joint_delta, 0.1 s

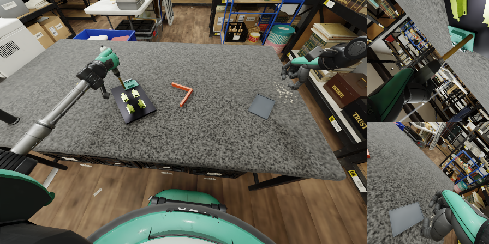R joints 60 65 -46 93 68 -63 12, 588 -354 163, 0 0 -100, 98 17 0, 17, tips 17 25 107, 17 69 108, 7 44 74, -10 40 66, -22 39 60. L joints 31 49 -22 90 -10 -26 -30, 683 445 187, 70 72 -7, -71 70 10, 0, tips 34 -64 103, 20 -40 66, 5 -39 66, -10 -35 61, -22 -33 58. Torso joints 231. Base. Camera 135 8 509, 55 7 -83, 10 -99 -2

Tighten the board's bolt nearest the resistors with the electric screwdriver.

R501498500499499499500501t500500500i500500500m500500500r500500500l500500500 L496494503494486506501500t500499499i501492492m500493493r499493494l499492489 B500500500
